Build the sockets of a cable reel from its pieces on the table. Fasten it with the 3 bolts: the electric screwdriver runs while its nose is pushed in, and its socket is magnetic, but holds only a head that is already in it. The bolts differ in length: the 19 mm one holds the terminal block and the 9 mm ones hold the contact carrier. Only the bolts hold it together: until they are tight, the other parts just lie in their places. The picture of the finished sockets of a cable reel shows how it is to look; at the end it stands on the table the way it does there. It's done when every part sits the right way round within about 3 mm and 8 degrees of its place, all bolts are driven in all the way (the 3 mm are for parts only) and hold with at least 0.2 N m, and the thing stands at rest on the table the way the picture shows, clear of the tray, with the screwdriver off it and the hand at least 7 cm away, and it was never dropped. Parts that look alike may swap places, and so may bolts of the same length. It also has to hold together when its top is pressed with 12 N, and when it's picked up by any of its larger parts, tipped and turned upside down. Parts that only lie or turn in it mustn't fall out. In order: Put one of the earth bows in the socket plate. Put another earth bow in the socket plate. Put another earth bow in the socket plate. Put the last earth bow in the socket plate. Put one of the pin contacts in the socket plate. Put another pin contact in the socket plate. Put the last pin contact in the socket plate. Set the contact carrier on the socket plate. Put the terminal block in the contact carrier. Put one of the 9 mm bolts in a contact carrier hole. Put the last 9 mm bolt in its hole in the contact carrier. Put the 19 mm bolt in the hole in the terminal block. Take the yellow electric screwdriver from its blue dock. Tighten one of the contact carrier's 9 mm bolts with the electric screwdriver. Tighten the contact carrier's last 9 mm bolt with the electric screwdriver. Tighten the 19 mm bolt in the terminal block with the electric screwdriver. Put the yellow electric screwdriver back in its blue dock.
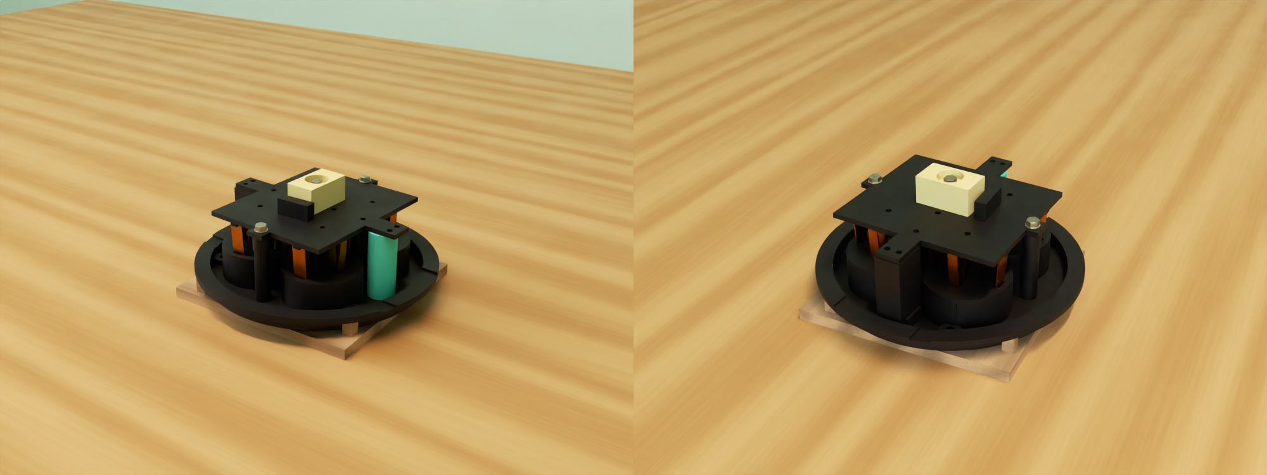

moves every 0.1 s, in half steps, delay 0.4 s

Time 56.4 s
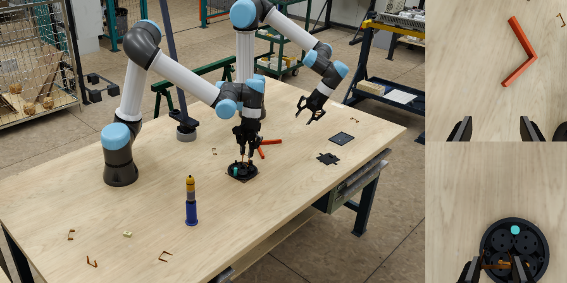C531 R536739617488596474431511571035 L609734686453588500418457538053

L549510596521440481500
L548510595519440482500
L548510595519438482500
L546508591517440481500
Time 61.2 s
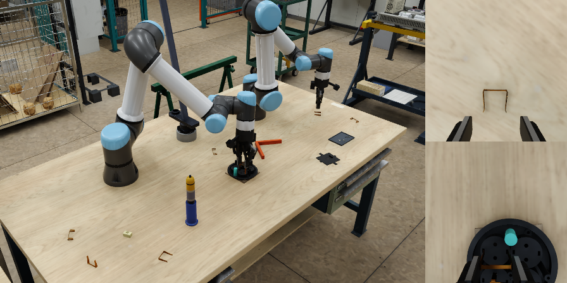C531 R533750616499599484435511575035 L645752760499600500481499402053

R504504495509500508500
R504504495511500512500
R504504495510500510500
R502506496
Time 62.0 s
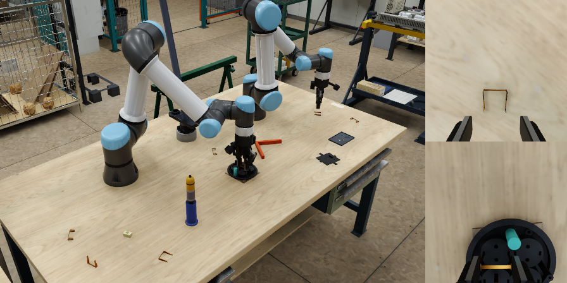C531 R533751614500600500435500576035 L645752760499600500481500402053

hold
hold
R500500500
hold
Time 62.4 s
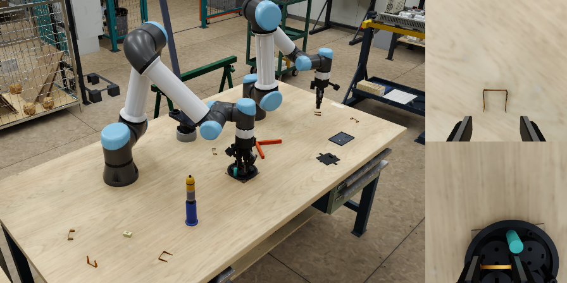C531 R533753614499600500435499576035 L645752760499600500481500402053

hold
R500500500500500500514
R500500500500500500505
hold
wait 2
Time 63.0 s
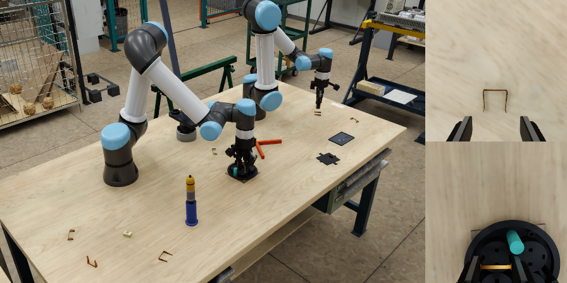C531 R533754614499600500435499576035 L645752760499600500481500402053

hold
hold
hold
hold
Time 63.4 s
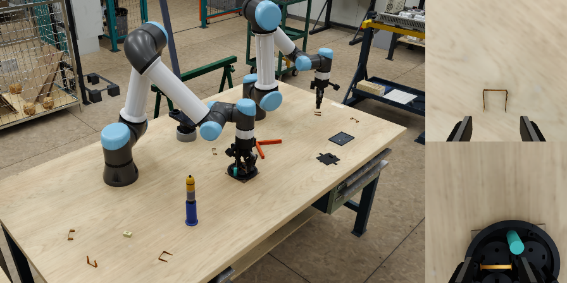C531 R533754614499600500435499576049 L645752760499600500481500402053

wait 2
R500494500
R500488500
R500484500
R500482500
R500482500
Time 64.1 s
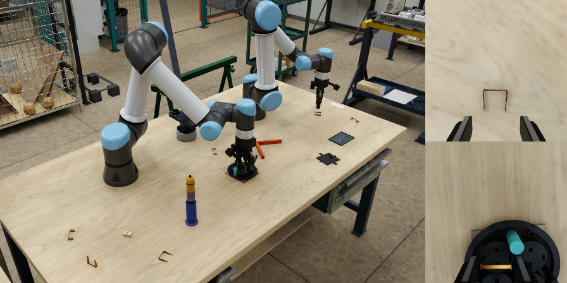C531 R533754614499600500435499576040 L645752760499600500481500402053

R498486501
R498492501
R500496500
hold
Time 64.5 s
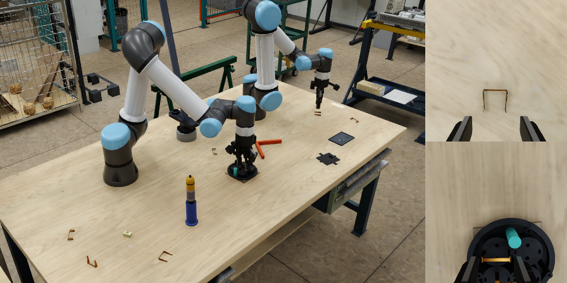C531 R534750614499600500435500576040 L645752760499600500481500402053

hold
hold
hold
hold
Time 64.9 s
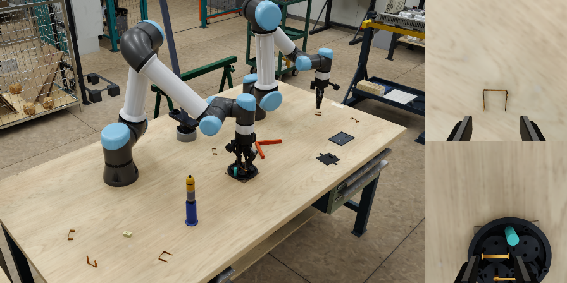C531 R533748614499600500435499576040 L645752760499600500481500402053

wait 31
L500508500
L499518503500502500500
L499530503
L501538502500502500500
L501538502
L501532502500502500500
L500522500
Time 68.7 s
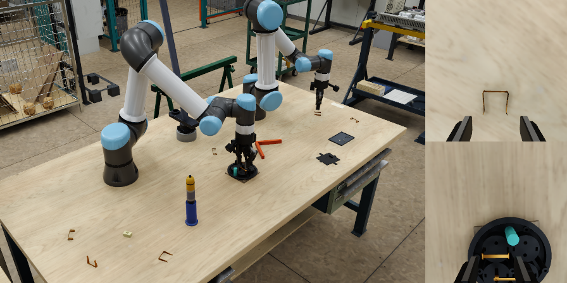C531 R533748614499600500435499576040 L645755761499600500480499402053

L500514500
L502506499
hold
hold
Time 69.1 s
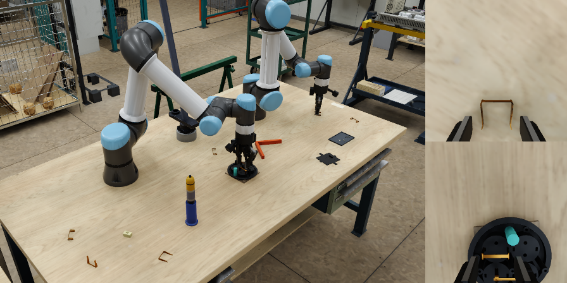C531 R533748614499600500435499576040 L645762761499600499479499402053

L498500501500502500478
hold
L500500500
hold
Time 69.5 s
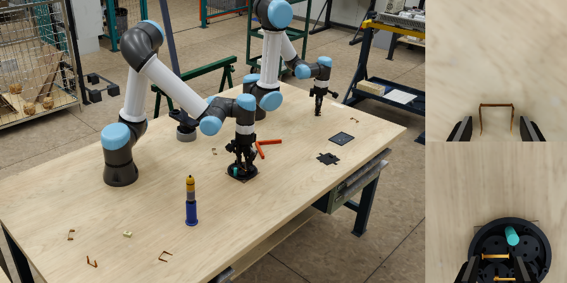C531 R533748614499600500435499576040 L645764761499600500479499402053

hold
L500500500500500500496
hold
hold
hold
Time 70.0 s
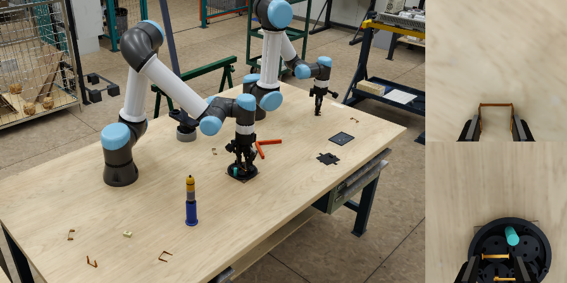C531 R533748614499600500435499576040 L645764761499600500478499403034

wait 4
R500498500 L500496500
R503486501502500499500 L500484500
R508472502504498495500 L501466497
R526452508514498485500 L495438491500502500500
R544438516524498474508 L487422482498508501500
R561430522533498465500 L475430457494522506500
R568436525539498459500 L464454433490534510500
R571438526541496455500 L455474418488542511500
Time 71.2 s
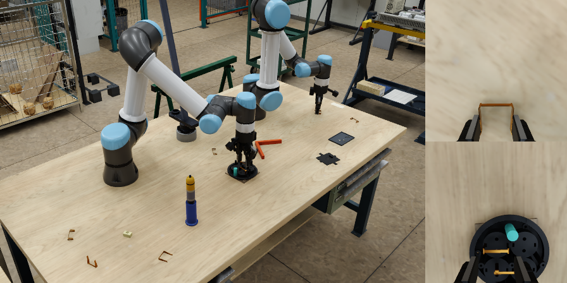C531 R534745614501600502435499576040 L645760761499600500478499403034

R572442528541496455500 L451486413485544511500
R573462534536498458500 L449492412483544510500
R570486538529498467500 L448494410482546508500
R554510533518498480500 L446496411482544508500
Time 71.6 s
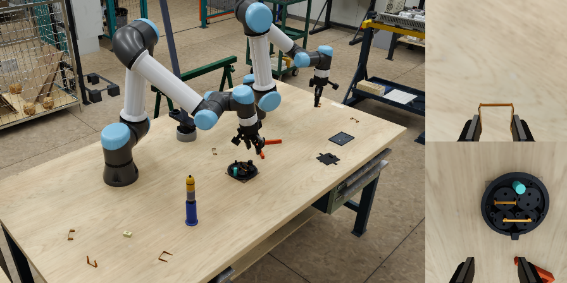C531 R546732619524594523433499575048 L640746752496600497464496407034

R537528527 L443494406481544507500
R523528519 L447492408478544506500
R514518513 L450490411478544506500
R506510506 L449490409477544504500
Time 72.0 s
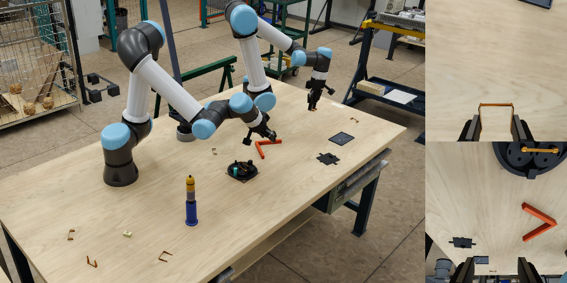C531 R561723626547576545431499573048 L629744733488599489436484425034

R501504502 L449490409476542502500
L448490410476542502500
L448492410476542502500
L448494410473540502500
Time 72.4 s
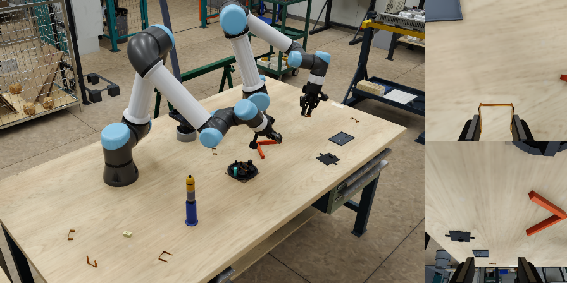C531 R567728630550572548431499572048 L618742714479596481417472452034

L448496410472540500500
L449496412471540498500
L448494410469540499500
L448490410468538497500
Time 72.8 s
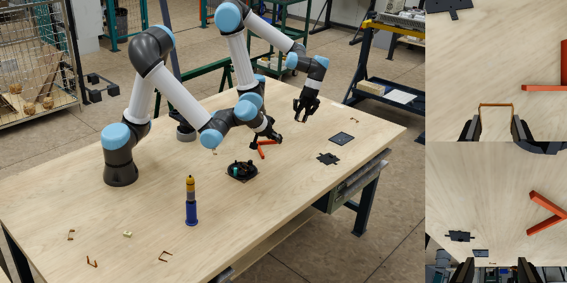C531 R567728631550572548431499573048 L607740694471592475407467486034

L448490410467538496500
L450490411467536496500
L453490412467534496500
L450492411466534494500
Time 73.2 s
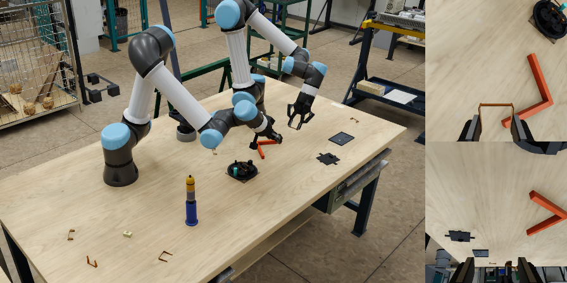C531 R567728631550572548431499573048 L596739675463587467407468520034

L452492417468532493500
L458494427472528495500
L467494438475522496500
L478496457482514497500
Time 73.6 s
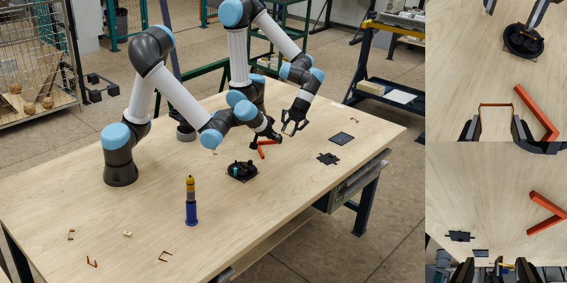C531 R567728631550572548431499573048 L585737656456580460417479551034

L485498474489510497500
L493500488
hold
L502500499498500501500
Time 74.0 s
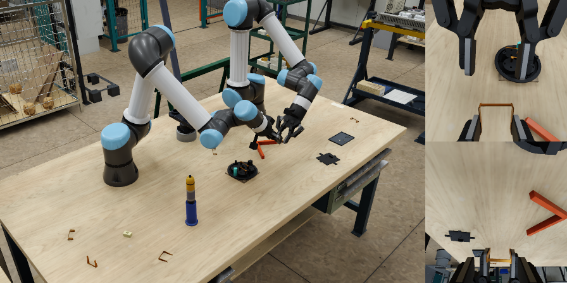C531 R567728631550572548431499573048 L576735640450574455429495570034

hold
hold
hold
hold
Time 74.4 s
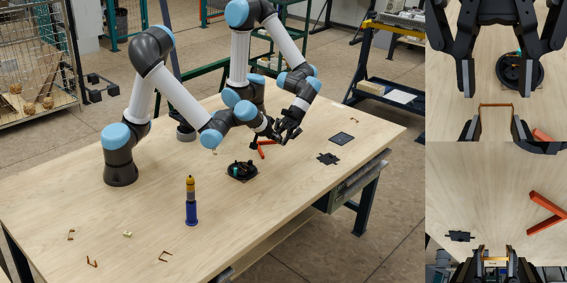C531 R567728630550572548431499573048 L574735637449573454432499573034

hold
R504504502
R508512507
R510516510
R509512508
R506506506
R503504501
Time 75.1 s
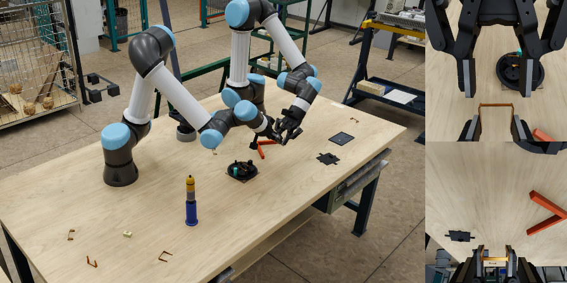C531 R567729631550572548431499573048 L574735637449572453432499573034

hold
hold
R500498500500502500479
hold
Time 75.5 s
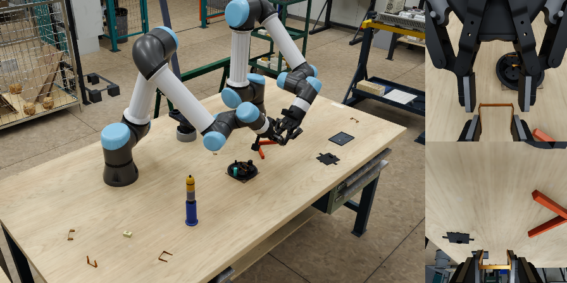C531 R569731632550572548431499573048 L574735637449572454432499573034

R500500500500500500500
hold
hold
R498500501500500500491
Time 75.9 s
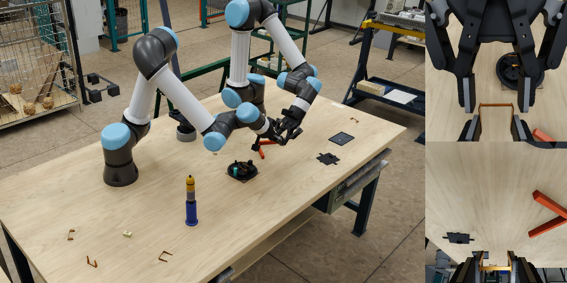C531 R569731632550572548432499573048 L574735637449572453432499573034

hold
L500500500
hold
R501500502
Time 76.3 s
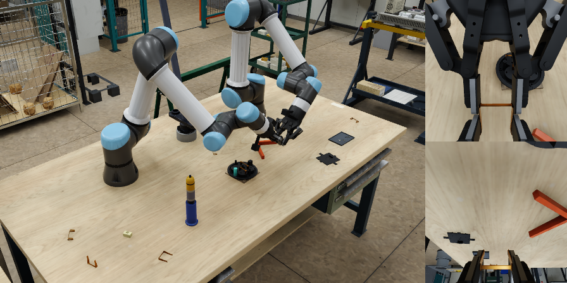C531 R569731632550572548432499573035 L574735637449572454432499573034

L500500500500500500515
L499500498500500500513
hold
L500500500
hold
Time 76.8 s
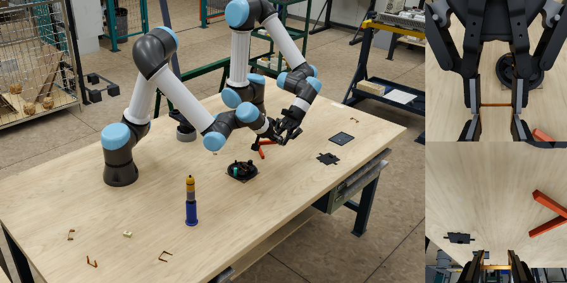C531 R569731632550572548432499573035 L574735637449572454432499573035

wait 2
L504496502
L508488507
L514482513
L516478516
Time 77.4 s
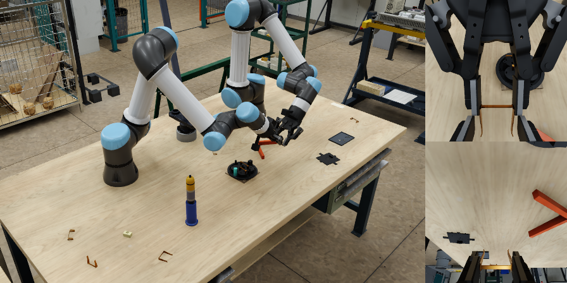C531 R569731632550572548432499573035 L574735637449572454432499573047

L513480514
L508486509
L505494504
hold
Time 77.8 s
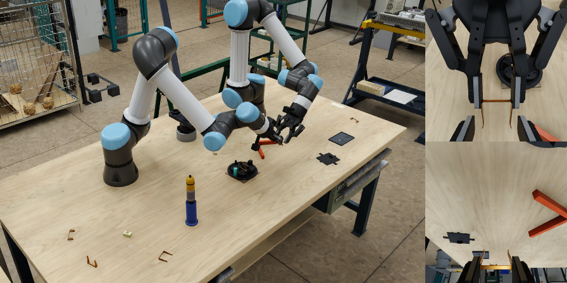C531 R569731632550572548432499573035 L576732639449572453432499573047

hold
hold
hold
L501500502
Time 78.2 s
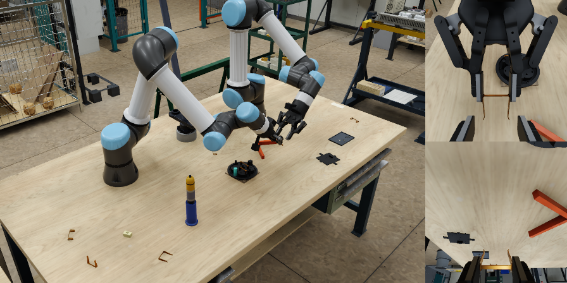C531 R569731632550572548432499573035 L578729640449572453432499573047

hold
L500500500
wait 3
R497500499498500501500
R486502496494500510500
R468504493487500521500
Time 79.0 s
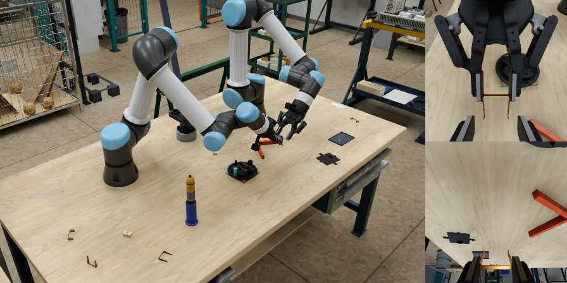C531 R569731632550572548432499573035 L578730640449572454432499573047

R441508486473500537500
R417508481463500552500
R401506481456500563500
R396506480453500567500
R397508479454498564500
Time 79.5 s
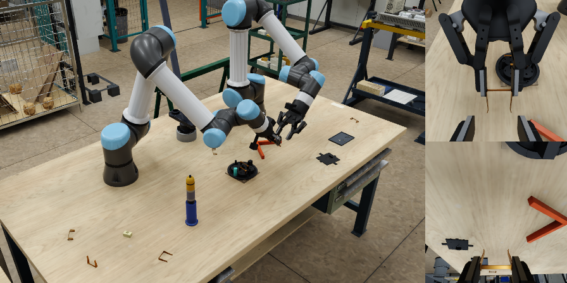C531 R566732632545578544432497573035 L578730640449572454432499573047

R404512477456498560500
R424526481464500549500
R450540490474500536500
R476540495486500520500
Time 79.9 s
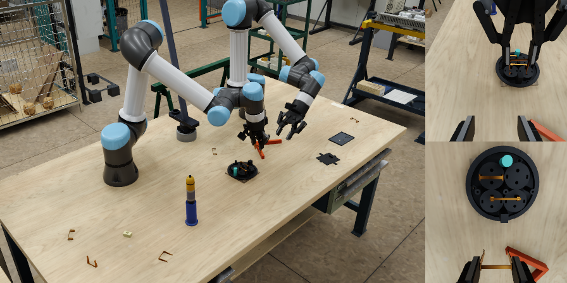C531 R546734627508598518434491575035 L578730640449572454432499573047

R493528500
R498516501
R500506500
hold
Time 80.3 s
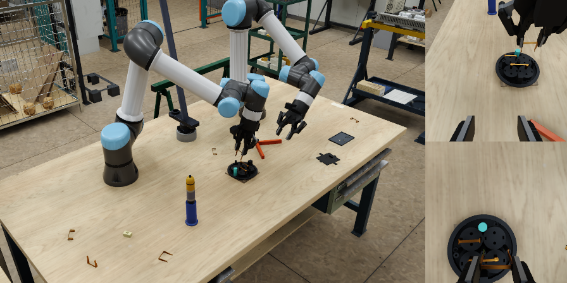C531 R530740624474596493437488577035 L578730640449572454432499573047

hold
hold
hold
hold
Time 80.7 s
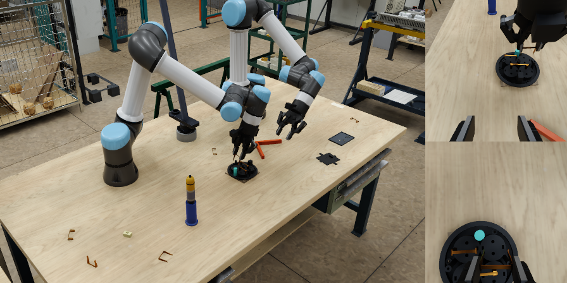C531 R529744623471595491438488577035 L578730640449572454432499573047

R500504500
R500510500
R499514498
R501512497
R502512499
R500510500
R500508500
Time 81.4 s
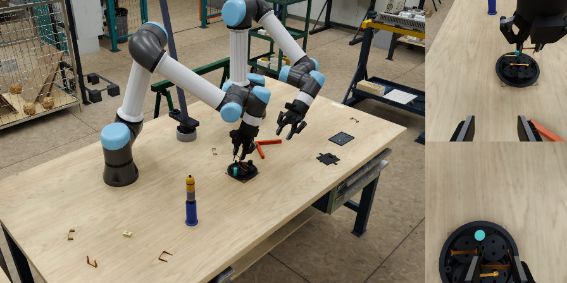C531 R529745623471595491438488577035 L578730640449572454432499573047

R502506499
R500506500
R500506500
R500506500
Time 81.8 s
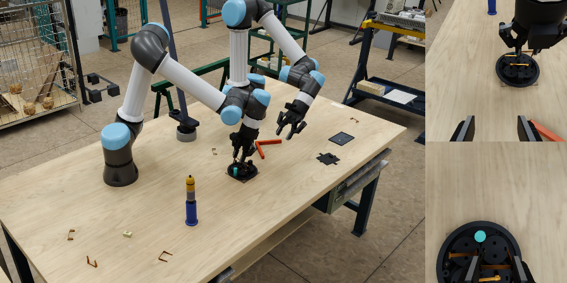C531 R529747623471595491438488577035 L578730640449572454432499573047

hold
R500502500
R500502500
R498502501
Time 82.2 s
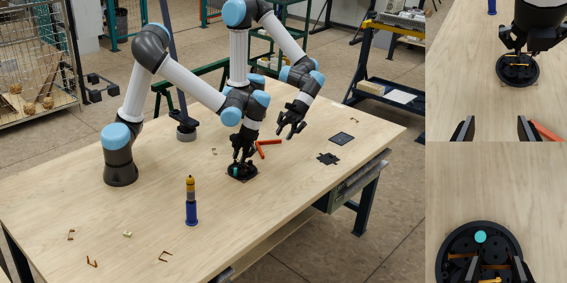C531 R529749623471595491438488577035 L578730640449572454432499573047

R499502503
R501502502
R499502498504498495500
R497502495509498488500
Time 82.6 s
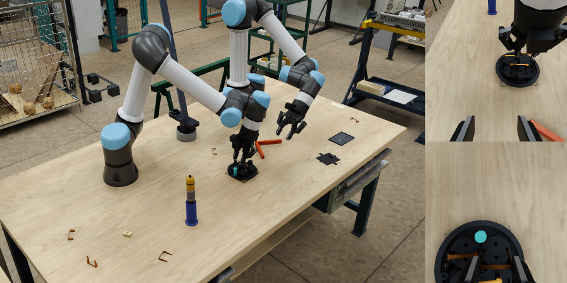C531 R529749623471595491438488577035 L578730640449572454432499573047

R496500493513500483500
R495500491515500482500
R493500492517500481500
R492500493518500480500
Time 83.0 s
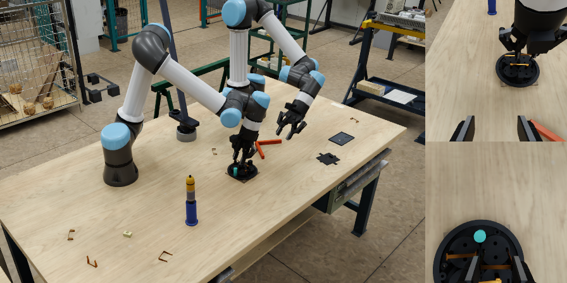C531 R529750623472596492437488577035 L578730640449572454432499573047

R493500495514500485500
R496502498
R500504500498500497500
R499504503492500493500
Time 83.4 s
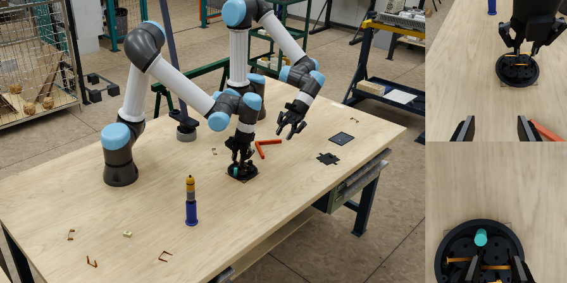C531 R528750622485599503435488575035 L578730640449572453432499573047

R496504505490500490500
R496504505489500488500
R498506504490500490500
R498508504
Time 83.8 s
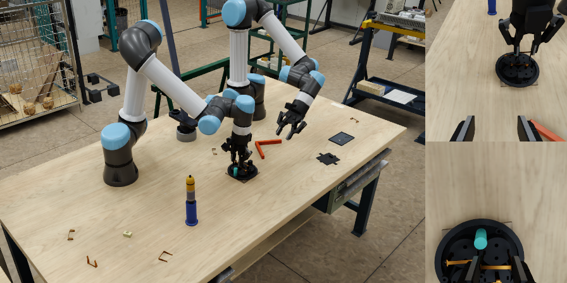C531 R527750621492599508435489575035 L578730640449572454432499573047

R498508501
R500504500
hold
hold
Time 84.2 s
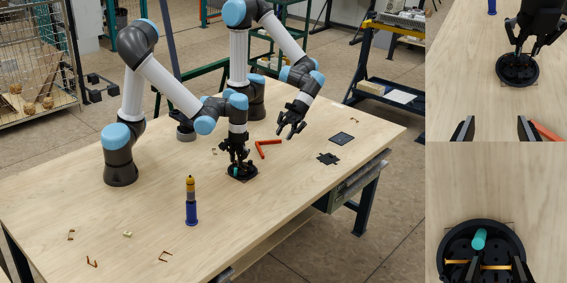C531 R527751622500600501434500575035 L578730640449572453432499573047

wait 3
R500500500500500500514
R500500500500500500505
hold
hold
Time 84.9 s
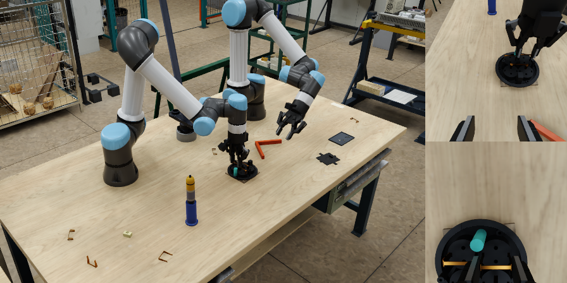C531 R526752622500600500434500575035 L578730640449572454432499573047

hold
hold
hold
R500494500
